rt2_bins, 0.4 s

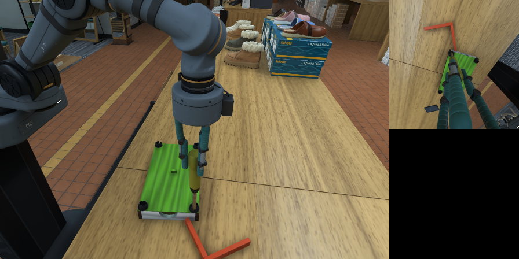R 649 -98 217, 0 -1 -100, -41 -91 1, 34. Base. Camera 703 -519 610, -11 82 -57, 99 15 2

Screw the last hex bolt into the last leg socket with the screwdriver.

0 128 128 128 128 128 128 206 128 128 128
